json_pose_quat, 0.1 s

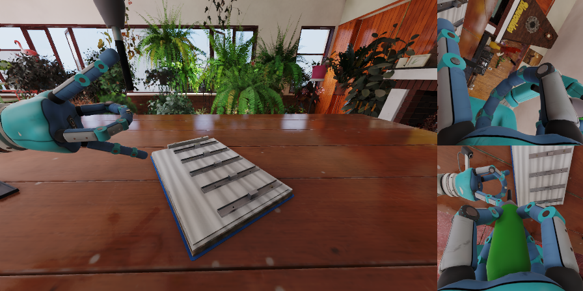R 427 -11 321, 1 0 -100, -71 -71 -1, 26, tips 0 -20 122, 20 0 122, 0 19 122, -21 0 122. L 429 -3 156, -1 -100 2, 97 0 25, 0, tips 0 6 111, 83 0 119, 0 -5 111, -83 0 119. Base. Head -24 25. Camera 163 -37 213, 83 -36 -42, -40 -92 0
{"right": {"position": [0.427, -0.011, 0.321], "rotation": [0.001, -0.924, 0.383, -0.006], "gripper": 0.026, "thumb": [0.000, -0.020, 0.122], "index": [0.020, 0.000, 0.122], "middle": [0.000, 0.019, 0.122], "ring": [-0.021, 0.000, 0.122]}, "left": {"position": [0.429, -0.003, 0.156], "rotation": [0.562, 0.555, 0.428, -0.439], "gripper": 0.000, "thumb": [0.000, 0.006, 0.111], "index": [0.083, 0.000, 0.119], "middle": [0.000, -0.005, 0.111], "ring": [-0.083, 0.000, 0.119]}, "base": [0.000, 0.000, 0.000], "head": [-0.415, 0.437]}

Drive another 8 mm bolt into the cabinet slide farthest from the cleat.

{"right": {"rotation": [0.001, -0.935, 0.355, -0.005], "gripper": 0.012, "thumb": [0.001, 0.010, 0.102], "index": [-0.021, 0.000, 0.087], "middle": [0.004, -0.021, 0.089], "ring": [0.018, -0.001, 0.090]}, "left": {"position": [0.430, -0.003, 0.162], "gripper": 0.001, "thumb": [0.000, -0.001, 0.106], "index": [0.085, 0.000, 0.118], "middle": [0.000, 0.005, 0.103], "ring": [-0.084, 0.000, 0.118]}, "head": [-0.417, 0.437]}
